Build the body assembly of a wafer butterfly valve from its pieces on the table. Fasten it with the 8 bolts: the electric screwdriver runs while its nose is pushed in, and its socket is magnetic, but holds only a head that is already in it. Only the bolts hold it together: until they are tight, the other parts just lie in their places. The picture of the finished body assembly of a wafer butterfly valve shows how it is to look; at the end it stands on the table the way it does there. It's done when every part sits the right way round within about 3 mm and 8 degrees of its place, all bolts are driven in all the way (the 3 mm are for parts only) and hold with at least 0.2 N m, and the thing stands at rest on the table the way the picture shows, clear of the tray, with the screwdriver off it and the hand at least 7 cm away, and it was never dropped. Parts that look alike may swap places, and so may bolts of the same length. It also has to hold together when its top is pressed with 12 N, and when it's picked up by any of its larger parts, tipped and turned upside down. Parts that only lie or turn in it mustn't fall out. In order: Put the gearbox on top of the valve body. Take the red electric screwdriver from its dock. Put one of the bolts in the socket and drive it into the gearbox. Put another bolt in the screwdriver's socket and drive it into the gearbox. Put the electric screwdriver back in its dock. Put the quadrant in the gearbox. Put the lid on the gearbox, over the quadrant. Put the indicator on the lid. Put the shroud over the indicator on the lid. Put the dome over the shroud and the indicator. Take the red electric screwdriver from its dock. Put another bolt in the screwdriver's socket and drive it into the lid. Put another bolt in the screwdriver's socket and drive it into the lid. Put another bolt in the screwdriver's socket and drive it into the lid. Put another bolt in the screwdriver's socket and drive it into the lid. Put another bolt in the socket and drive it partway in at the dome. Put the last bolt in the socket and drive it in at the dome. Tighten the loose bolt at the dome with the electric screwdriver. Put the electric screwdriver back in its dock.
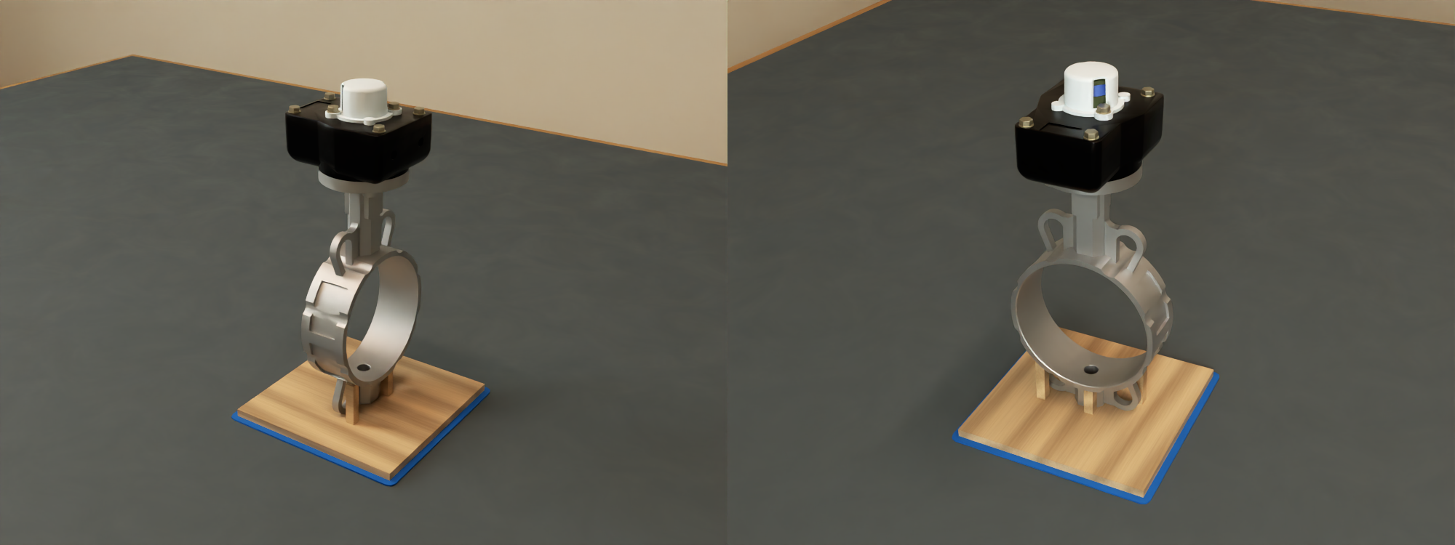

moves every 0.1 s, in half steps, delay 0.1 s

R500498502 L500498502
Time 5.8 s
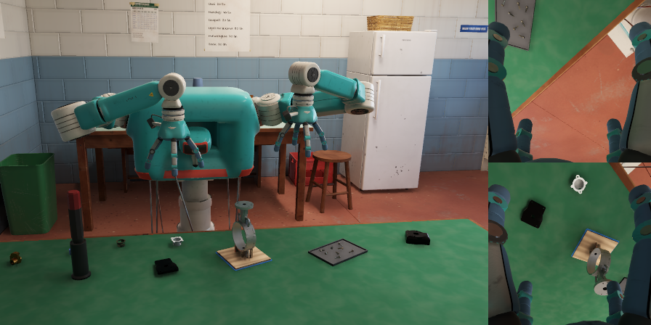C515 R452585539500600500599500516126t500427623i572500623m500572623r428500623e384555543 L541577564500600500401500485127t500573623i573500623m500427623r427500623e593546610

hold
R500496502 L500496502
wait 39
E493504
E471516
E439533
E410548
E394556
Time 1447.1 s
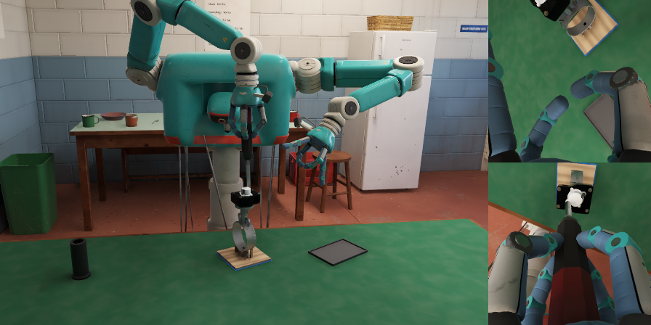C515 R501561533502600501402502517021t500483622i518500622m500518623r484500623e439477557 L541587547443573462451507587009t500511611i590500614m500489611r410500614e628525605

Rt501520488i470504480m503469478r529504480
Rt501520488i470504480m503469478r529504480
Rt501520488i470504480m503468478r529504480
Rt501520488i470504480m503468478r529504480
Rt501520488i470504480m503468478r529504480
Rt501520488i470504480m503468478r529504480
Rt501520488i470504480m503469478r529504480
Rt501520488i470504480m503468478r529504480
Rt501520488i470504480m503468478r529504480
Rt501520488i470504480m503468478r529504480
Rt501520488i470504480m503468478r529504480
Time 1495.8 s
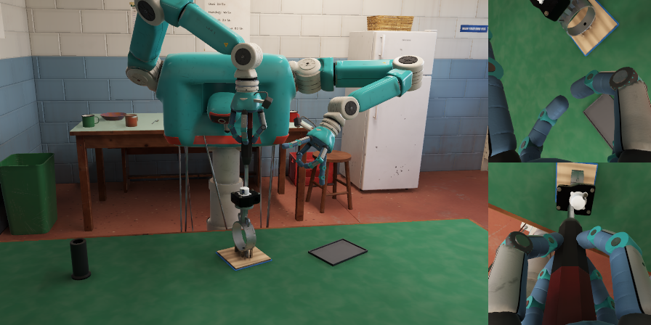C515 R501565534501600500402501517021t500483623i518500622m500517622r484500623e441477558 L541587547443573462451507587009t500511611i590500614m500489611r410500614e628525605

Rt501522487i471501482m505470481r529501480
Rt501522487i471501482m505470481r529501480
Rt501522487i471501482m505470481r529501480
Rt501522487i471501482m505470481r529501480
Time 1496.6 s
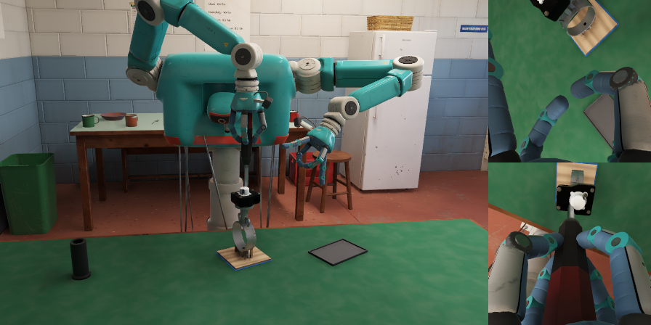C515 R501565534501600500402501517021t500483622i518500622m500517622r484500623e441477558 L541587547443573462451507587009t500511611i590500614m500489611r410500614e628525605

Rt501522487i471501482m505470481
Rt501522487i471501482m505470481
Rt501522487m505470481
Rt501522487m505470481
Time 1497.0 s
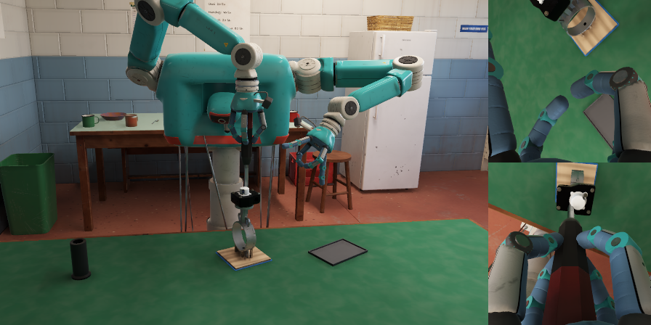C515 R501565534501600500402501517021t500483623i518500622m500517622r484500623e441477558 L541587547443573462451507587009t500511611i590500614m500489611r410500614e628525605

Rt501522487m505470481
Rt501522487m505470481
Rt501522487m505470481
Rt501522487m505470481
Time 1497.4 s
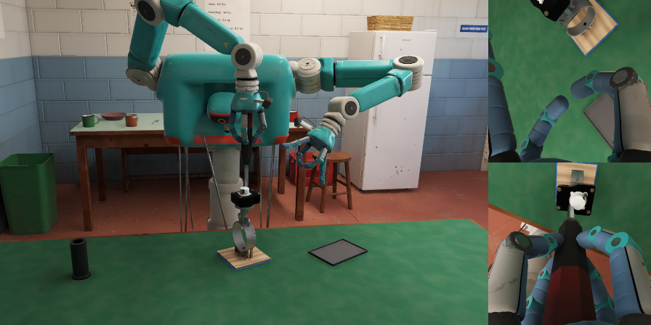C515 R501565534501600500402501517021t500483623i518500622m500517622r484500623e441477558 L541587547443573462451507587009t500511611i590500614m500489611r410500614e628525605

Rt501522487m505470481
Rt501522487m505470481
Rt501522487m505470481
Rt501522487m505470481
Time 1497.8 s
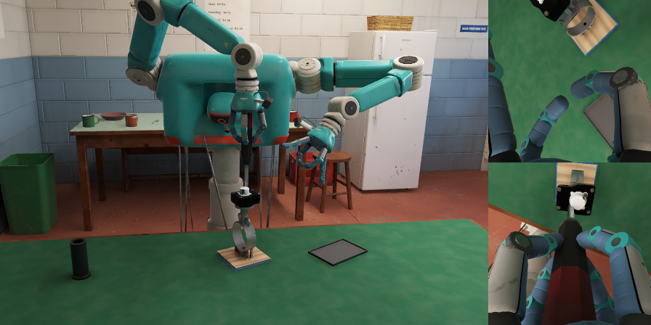C515 R501565534501600500402501517021t500483623i518500622m500517622r484500623e441477558 L541587547443573462451507587009t500511611i590500614m500489611r410500614e628525605

Rt501522487m505470481
Rt501522487m505470481
Rt501522487m505470481
Rt501522487m505470481
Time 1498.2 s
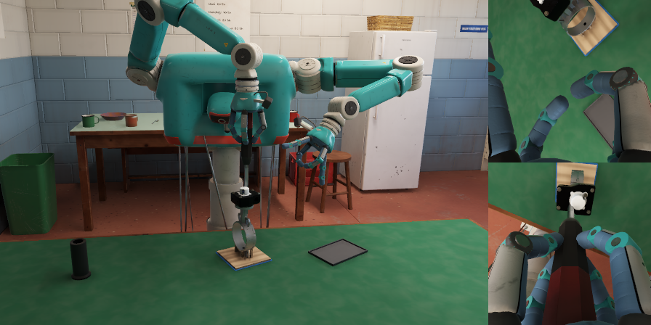C515 R501565534501600500402501517021t500483623i518500622m500517622r484500623e441477558 L541587547443573462451507587009t500511611i590500614m500489611r410500614e628525605

Rt501522487m505470481
Rt501522487m505470481
Rt501522487m505470481
Rt501522487m505470481
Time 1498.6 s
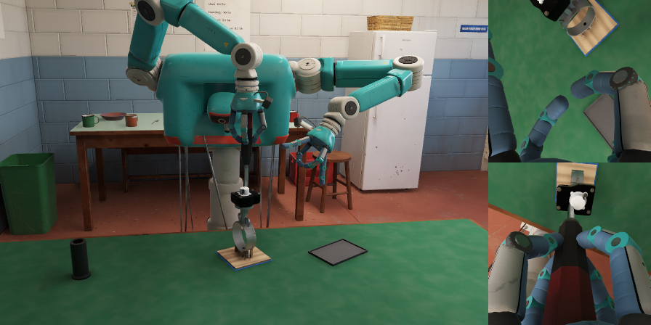C515 R501565534501600500402501517021t500483623i518500622m500517622r484500623e441477558 L541587547443573462451507587009t500511611i590500614m500489611r410500614e628525605

Rt501522487m505470481
Rt501522487m505470481
R498504502t501522487m505470481
R500492502t501522487m505470481
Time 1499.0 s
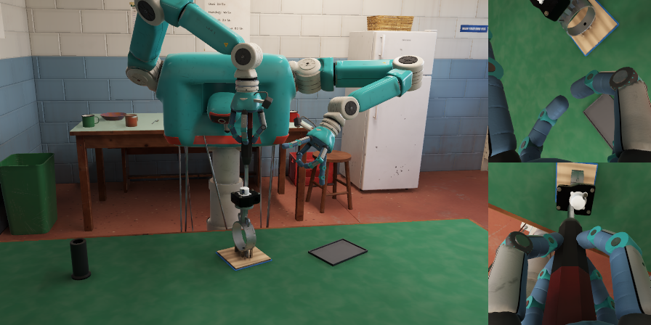C515 R501565534501600500402501517021t500483623i518500622m500517622r484500623e441477558 L541587547443573462451507587009t500511611i590500614m500489611r410500614e628525605

R502476502t501522487m505470481
R500462500t501522487m505470481
R497448496t501522487i469500480m505470480
R490454475t501522487m505470480e491490504
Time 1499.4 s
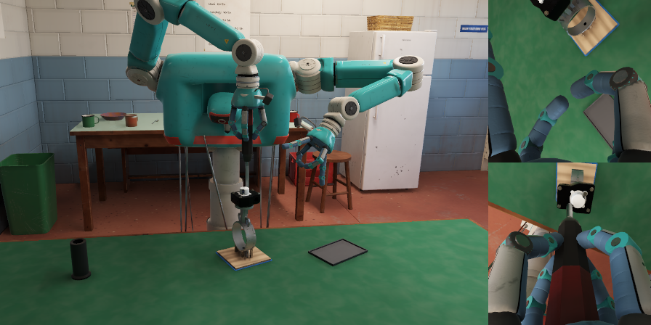C515 R501559534501600500402501517021t500483623i518500623m500518623r484500623e439475559 L541587547443573462451507587009t500511611i590500614m500489611r410500614e628525605

R486468454498500500500t501522487m505470480
R488494455t501522487m505470480
R494516475498500502500t501522487m505470480
R497516492t501522487m505470480
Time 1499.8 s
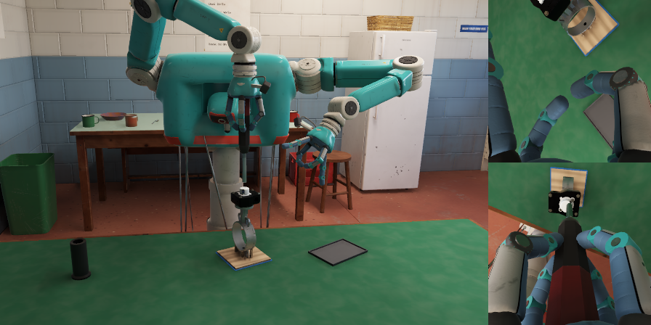C515 R499556526501600500402501517021t500483623i518500623m500518623r484500623e439477557 L541587547443573462451507587009t500511611i590500614m500489611r410500614e628525605

Rt501522487m505470480
Rt501522487m505470480
Rt501522487m505470480
Rt501522487m505470480
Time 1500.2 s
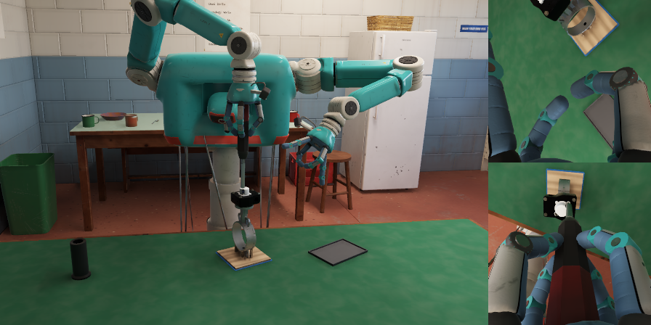C515 R499558525500600499402500517021t500483623i518500623m500518623r484500623e439478557 L541587547443573462451507587009t500511611i590500614m500489611r410500614e628525605

Rt501522487m505470480
Rt501522487m505470480
Rt501522487m505470480
Rt501522487m505470480
Rt501522487m505470480
Rt501522487m505470480
Rt501522487m505470480
Rt501522487m505470480
Rt501522487m505470480
Rt501522487m505470480
Rt501522487m505470480
Rt501522487m505470480
Rt501522487m505470480
Rt501522487m505470480
Rt501522487m505470480
Rt501522487m505470480
Rt501522487m505470480
Rt501522487m505470480
Rt501522487m505470480
Rt501522487m505470480
Rt501522487m505470480
Rt501522487m505470480
Rt501522487m505470480
Rt501522487m505470480
Rt501522487m505470480r529500481
Rt501522487m505470480
Rt501522487m505470480
Rt501522487m505470480
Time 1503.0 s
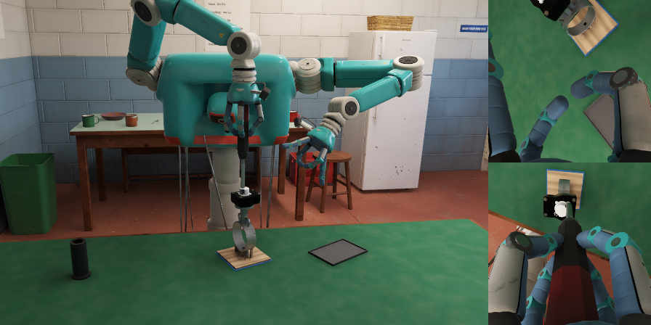C515 R499558525500600499402500517021t500483623i518500623m500518623r484500623e439478557 L541587547443573462451507587009t500511611i590500614m500489611r410500614e628525605

Rt501522487m505470480
Rt501522487m505470480
Rt501522487m505470480
Rt501522487m505470480
Rt501522487m505470480
Rt501522487m505470480
Rt501522487i469500479m505470479
Rt501522487m505470479
Rt501522487m505470480
Rt501522487m505470480
Rt501522487m505470480
Rt501522487m505470480
Rt501522487m505470480
Rt501522487m505470480
Rt501522487m505470480
Rt501522487m505470480
Rt501522487m505470480
Rt501522487m505470480
R498496502t501522487m505470480
R498504502t501522487m505470480
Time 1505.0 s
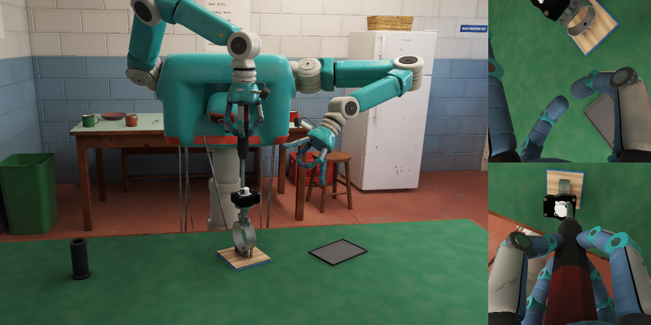C515 R499558525500600499402500517021t500483623i518500623m500518623r484500623e439478557 L541587547443573462451507587009t500511611i590500614m500489611r410500614e628525605

R498510502t501522487m505470480
R499514504t501522487m505470480r529500480
R499510506t501522487m505470480
R499506506t501522487m505470480
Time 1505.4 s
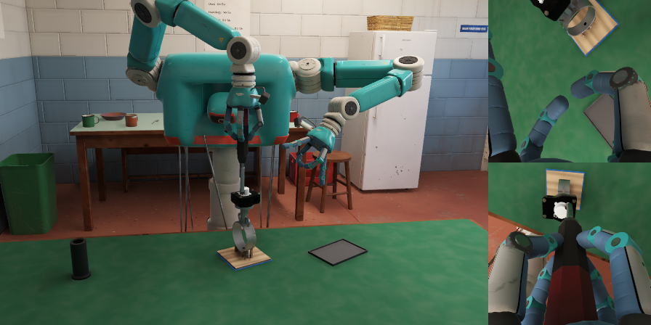C515 R499562526500600499402500517021t500483623i518500623m500518623r484500623e439479556 L541587547443573462451507587009t500511611i590500614m500489611r410500614e628525605

R500504502t501522487m505470480
Rt501522487m505470480
Rt501521487i470500480m505470480
Rt501521487m505470480
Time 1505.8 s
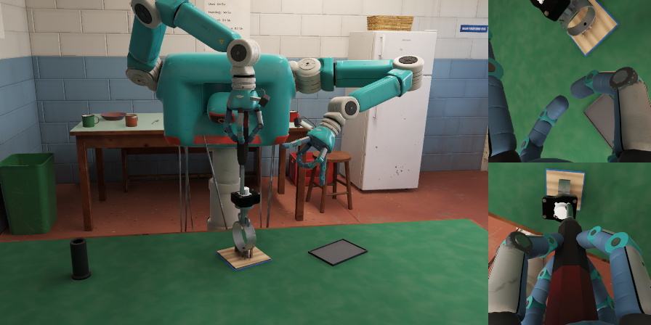C515 R499562526500600499402500517021t500483623i518500622m500518623r484500623e439479556 L541587547443573462451507587009t500511611i590500614m500489611r410500614e628525605

Rt501521487m505470480
Rt501522487i469500480m505470480
Rt501521487m505470480
Rt501521487m505470480
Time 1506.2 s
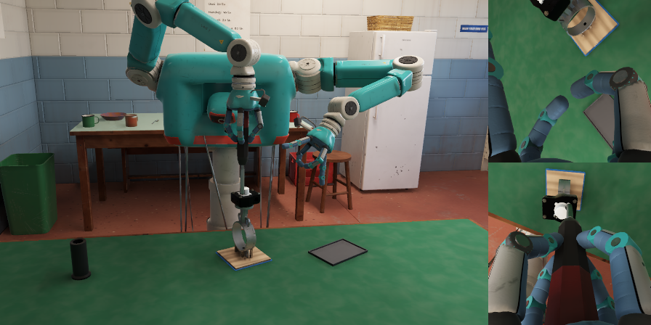C515 R499562526500600499402500517021t500483623i518500623m500518623r484500623e439479556 L541587547443573462451507587009t500511611i590500614m500489611r410500614e628525605

Rt501521487m505470480
Rt501521487m505470480
Rt501521487m505470480
Rt501521487m505470480
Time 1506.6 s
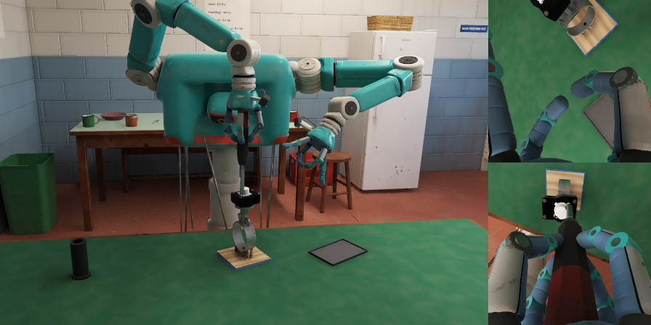C515 R499562526500600499402500517021t500483623i518500623m500518623r484500623e439479556 L541587547443573462451507587009t500511611i590500614m500489611r410500614e628525605

Rt501521487m505470480
Rt501521487m505470480
Rt501521487m505470480
Rt501521487m505470480
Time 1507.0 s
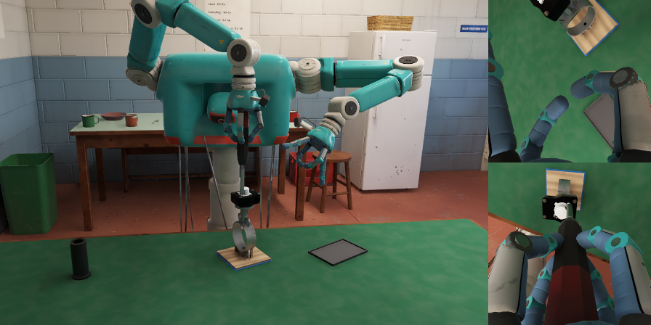C515 R499562526500600499402500517021t500483623i518500623m500518623r484500623e439479556 L541587547443573462451507587009t500511611i590500614m500489611r410500614e628525605

Rt501521487m505470480
Rt501521487m505470480
Rt501521487m505470480
Rt501521487m505470480
R498498502t501521487m505470480
R500494502t501521487m505470480
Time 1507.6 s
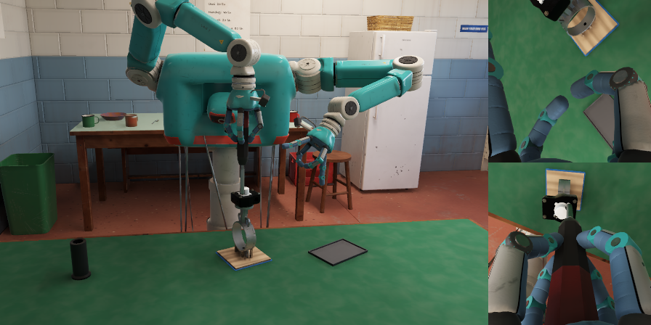C515 R499562526500600499402500517021t500483623i518500623m500518623r484500623e439479556 L541587547443573462451507587009t500511611i590500614m500489611r410500614e628525605

R500492502t501521488m505470480
R502494502t501521487i469500479m505470479
R503496504t501521487m505470479
R501500504t501521487m505470480
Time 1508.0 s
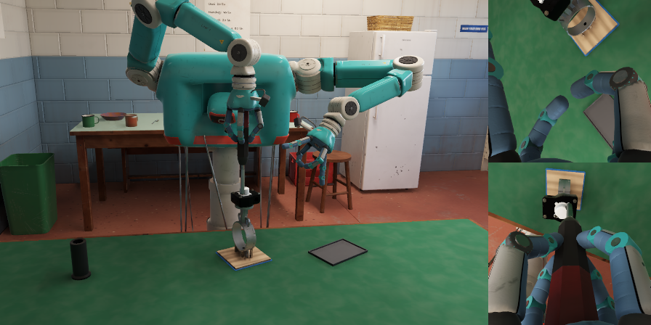C515 R499562526500600499402500517021t500483623i518500623m500518623r484500623e439479556 L541587547443573462451507587009t500511611i590500614m500489611r410500614e628525605

Rt501521487m505470480
R498500502t501521487i470500480m505470480
Rt501521487m505470480
Rt501521487m505470480
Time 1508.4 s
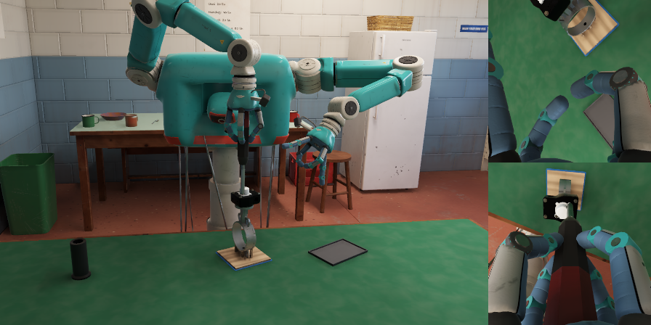C515 R499562526500600499402500517021t500483622i518500622m500517623r484500623e439479556 L541587547443573462451507587009t500511611i590500614m500489611r410500614e628525605

R500500502t501521487m505470480
Rt501521487m505470480
Rt501521487m505470480
Rt501521487m505470480
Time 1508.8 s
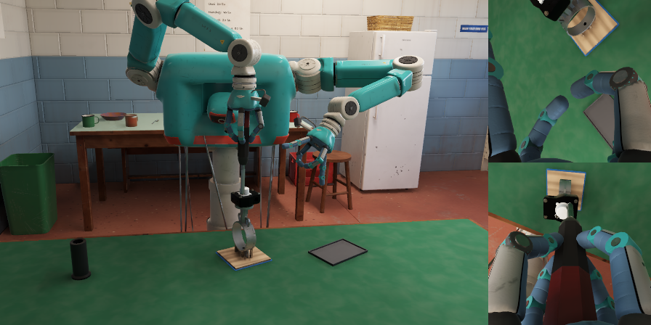C515 R499562526500600499402500517021t500483622i518500622m500517623r484500623e440479556 L541587547443573462451507587009t500511611i590500614m500489611r410500614e628525605

Rt501521487m505470480
Rt501521487m505470480
Rt501521487m505470480
Rt501521487m505470480
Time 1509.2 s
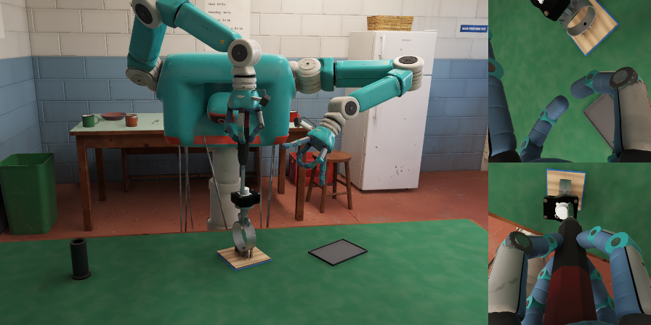C515 R499562526500600499402500517021t500483622i518500622m500517623r484500623e440479556 L541587547443573462451507587009t500511611i590500614m500489611r410500614e628525605

Rt501521487m505470480
Rt501521487m505470480
Rt501521487m505470480
Rt501521487m505470480
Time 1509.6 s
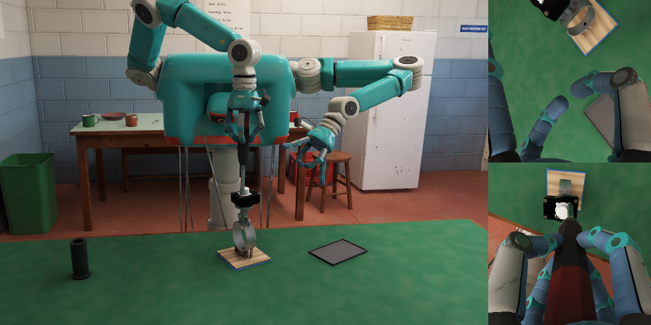C515 R499562526500600499402500517021t500483622i518500622m500517623r484500623e440479556 L541587547443573462451507587009t500511611i590500614m500489611r410500614e628525605

Rt501521487m505470480
Rt501521487m505470480
Rt501521487m505470480
Rt501521487m505470480
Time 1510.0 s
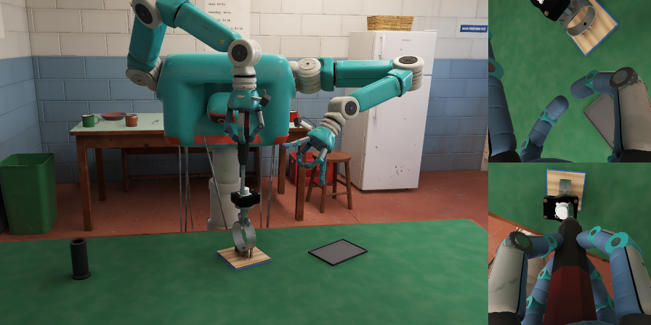C515 R499562526500600499402500517021t500483622i518500622m500517623r484500623e440479556 L541587547443573462451507587009t500511611i590500614m500489611r410500614e628525605

R498496502t501521487m505470480
R500492502t501521487m505470480
R500494502t501521487m505470480
R502496502t501521487m505470480
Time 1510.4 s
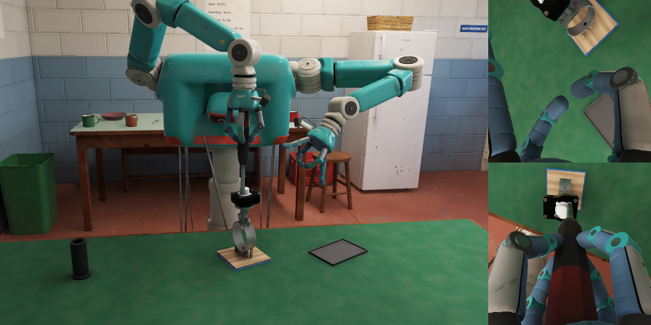C515 R499562526500600499402500517021t500483623i518500622m500517623r484500623e439479556 L541587547443573462451507587009t500511611i590500614m500489611r410500614e628525605

R500500502t501521487m505470480
R500500502t501521487m505470480
R500500502t501521487m505470480
Rt501521487m505470480
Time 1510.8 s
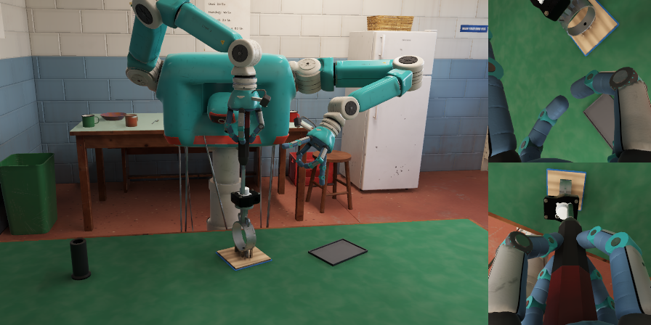C515 R499563526500600499402500517021t500483623i518500622m500517623r484500623e440479556 L541587547443573462451507587009t500511611i590500614m500489611r410500614e628525605

Rt501521487m505470480
Rt501521487m505470480
Rt501521487m505470480
Rt501521487m505470480
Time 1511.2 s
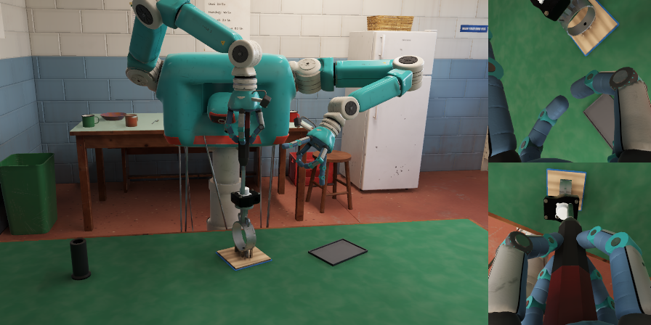C515 R499563526500600499402500517021t500483623i518500622m500517623r484500623e440480556 L541587547443573462451507587009t500511611i590500614m500489611r410500614e628525605

Rt501521487m505470480
Rt501521487m505470480
Rt501521487m505470480
Rt501521487m505470480
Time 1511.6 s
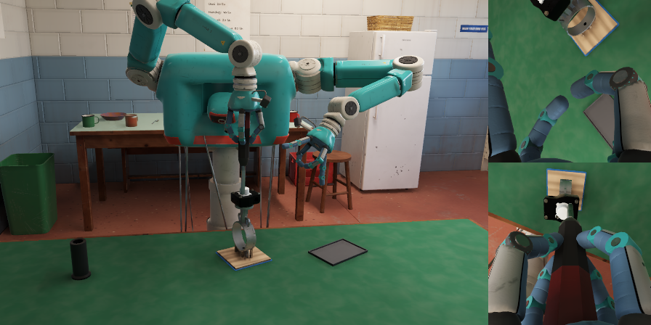C515 R499563526500600499402500517021t500483623i518500622m500517623r484500623e440480556 L541587547443573462451507587009t500511611i590500614m500489611r410500614e628525605

Rt501521487m505470480
Rt501521487m505470480
Rt501521487m505470480
Rt501521487m505470480
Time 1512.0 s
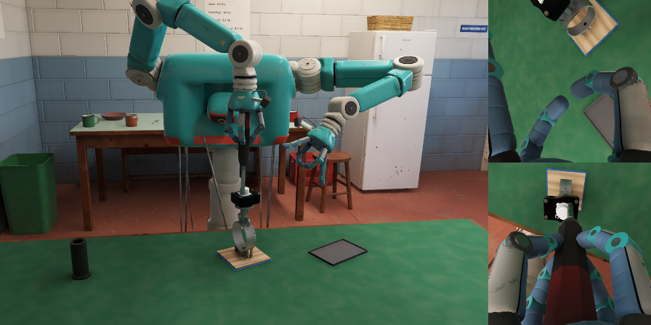C515 R499563526500600499402500517021t500483623i518500622m500517623r484500623e440480556 L541587547443573462451507587009t500511611i590500614m500489611r410500614e628525605

Rt501521487m505470480
Rt501521487m505470480
Rt501521487m505470480
Rt501521487m505470480
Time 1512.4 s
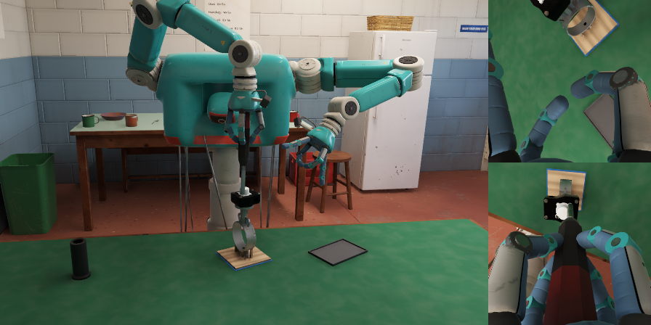C515 R499563526500600499402500517021t500483623i518500622m500517623r484500623e440480556 L541587547443573462451507587009t500511611i590500614m500489611r410500614e628525605

Rt501521487m505470480
Rt501521487m505470480
R498500502t501521487m505470480
R498504500t501521487m505470480
